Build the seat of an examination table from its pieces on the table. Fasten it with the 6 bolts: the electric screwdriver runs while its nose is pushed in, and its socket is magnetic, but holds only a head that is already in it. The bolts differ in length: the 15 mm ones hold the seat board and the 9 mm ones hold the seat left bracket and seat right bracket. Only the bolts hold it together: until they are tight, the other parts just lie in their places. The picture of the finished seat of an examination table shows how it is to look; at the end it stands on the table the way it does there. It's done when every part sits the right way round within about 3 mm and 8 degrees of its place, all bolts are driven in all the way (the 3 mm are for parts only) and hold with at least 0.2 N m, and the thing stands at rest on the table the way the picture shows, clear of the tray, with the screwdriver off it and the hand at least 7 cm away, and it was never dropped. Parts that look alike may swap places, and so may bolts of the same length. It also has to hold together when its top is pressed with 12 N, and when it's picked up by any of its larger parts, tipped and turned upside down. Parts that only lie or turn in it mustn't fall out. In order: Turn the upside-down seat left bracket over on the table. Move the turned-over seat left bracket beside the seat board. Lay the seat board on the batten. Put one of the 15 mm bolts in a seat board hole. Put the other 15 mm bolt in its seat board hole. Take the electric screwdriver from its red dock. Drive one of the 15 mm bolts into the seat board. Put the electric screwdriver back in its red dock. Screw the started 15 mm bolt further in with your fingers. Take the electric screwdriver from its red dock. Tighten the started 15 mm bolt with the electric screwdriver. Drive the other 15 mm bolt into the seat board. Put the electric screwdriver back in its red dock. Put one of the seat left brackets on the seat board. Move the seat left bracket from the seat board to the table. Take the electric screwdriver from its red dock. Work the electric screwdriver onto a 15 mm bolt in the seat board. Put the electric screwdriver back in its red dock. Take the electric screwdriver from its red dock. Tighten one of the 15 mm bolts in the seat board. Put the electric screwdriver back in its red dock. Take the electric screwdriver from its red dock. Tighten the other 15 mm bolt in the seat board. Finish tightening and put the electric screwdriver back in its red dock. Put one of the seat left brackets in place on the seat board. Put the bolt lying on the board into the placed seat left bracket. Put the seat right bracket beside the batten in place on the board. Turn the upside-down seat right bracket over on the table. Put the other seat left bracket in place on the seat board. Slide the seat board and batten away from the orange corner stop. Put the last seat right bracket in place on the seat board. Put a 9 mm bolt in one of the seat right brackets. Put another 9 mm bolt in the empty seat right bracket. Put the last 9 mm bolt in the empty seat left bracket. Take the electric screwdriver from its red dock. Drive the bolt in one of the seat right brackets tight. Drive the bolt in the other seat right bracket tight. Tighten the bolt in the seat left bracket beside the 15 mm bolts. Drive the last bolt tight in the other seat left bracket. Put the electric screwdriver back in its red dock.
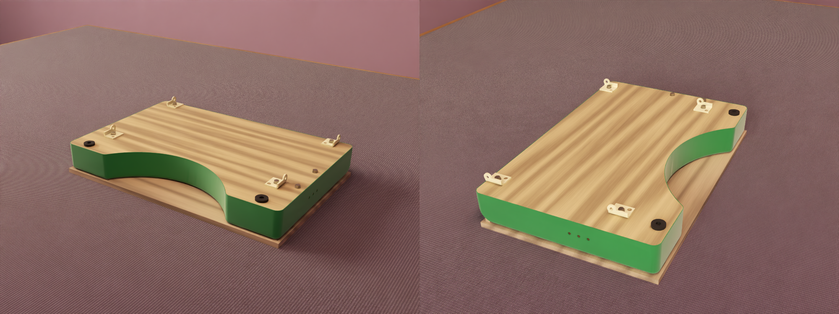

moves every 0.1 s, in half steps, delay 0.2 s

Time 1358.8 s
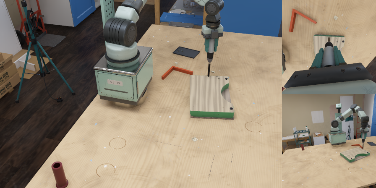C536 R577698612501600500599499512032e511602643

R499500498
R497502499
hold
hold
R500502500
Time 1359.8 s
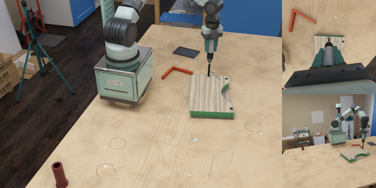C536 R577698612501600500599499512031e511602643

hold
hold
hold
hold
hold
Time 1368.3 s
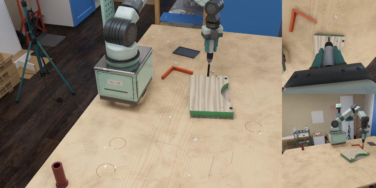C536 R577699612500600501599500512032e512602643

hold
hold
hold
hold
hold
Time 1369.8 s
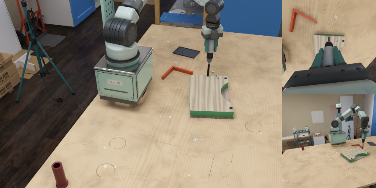C536 R577698612500600500599500512031e511602643

hold
hold
hold
hold
hold
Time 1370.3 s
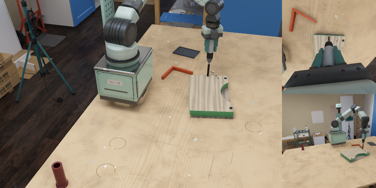C536 R577698612500600498599500511032e511603643

hold
hold
hold
hold
hold
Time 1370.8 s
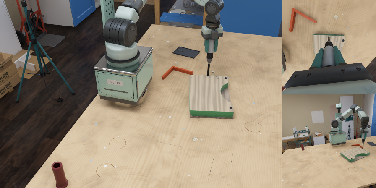C536 R577699612500600500599500512031e511603643

hold
hold
hold
hold
hold
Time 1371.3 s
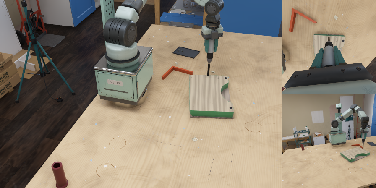C536 R577698612500600500599500512031e511602643

hold
hold
hold
hold
hold
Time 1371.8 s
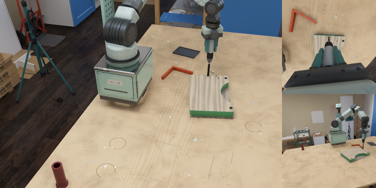C536 R577698612500600500599500512031e512602643

hold
hold
hold
hold
hold
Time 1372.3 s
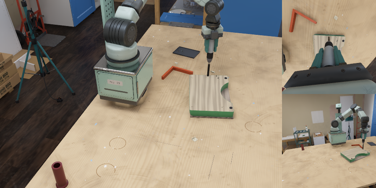C536 R577698612500600500599500511032e512602643

hold
hold
hold
hold
hold
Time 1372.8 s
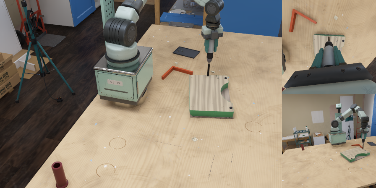C536 R577698612500600500599500512031e512602643

hold
R500500500
hold
hold
hold
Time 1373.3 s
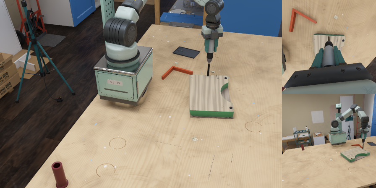C536 R577698612500600499599500512031e511603643

hold
hold
hold
R500502500
R500500500
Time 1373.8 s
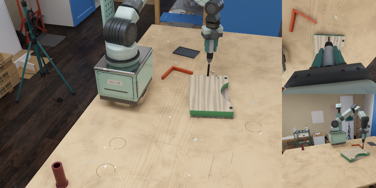C536 R577698612500600500599500512031e511603643

hold
hold
hold
hold
hold
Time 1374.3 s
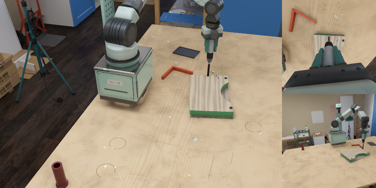C536 R577698612500600499599500511032e511603643

hold
hold
hold
hold
hold
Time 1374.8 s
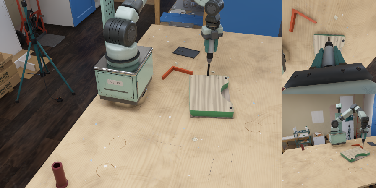C536 R577698612500600500599500512032e512603643

hold
hold
hold
hold
hold
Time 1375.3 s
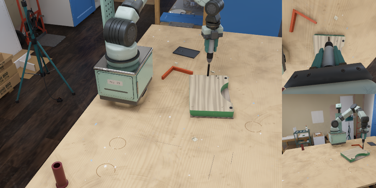C536 R577698612500600500599500512031e512602643

hold
hold
hold
hold
hold
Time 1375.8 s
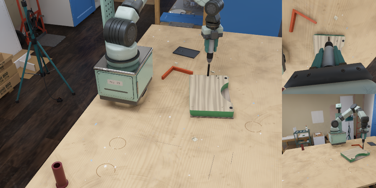C536 R577698612501600500599499512031e511602643

hold
hold
R500504500
hold
R500502500
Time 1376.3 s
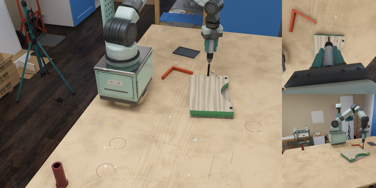C536 R577699612501600500599499512031e512602643

hold
hold
hold
hold
hold
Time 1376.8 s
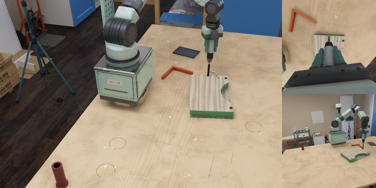C536 R577699612501600500599499512031e511602643

hold
hold
hold
hold
hold
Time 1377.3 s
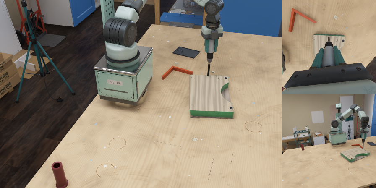C536 R577699612501600499599499512031e511603643

hold
hold
hold
hold
R500502500
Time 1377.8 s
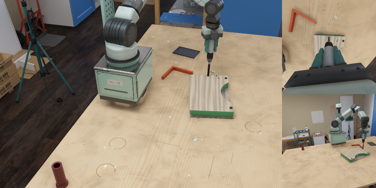C536 R577699612500600500599500512031e512603643

R500500500
hold
hold
hold
hold
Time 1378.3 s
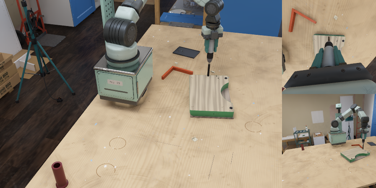C536 R577699612501600500599499512032e512602643

hold
hold
hold
hold
hold
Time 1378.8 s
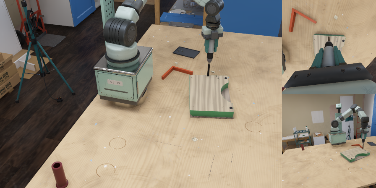C536 R577699612500600500599500512032e512603643

hold
hold
R500502500
R500500500
R501502497
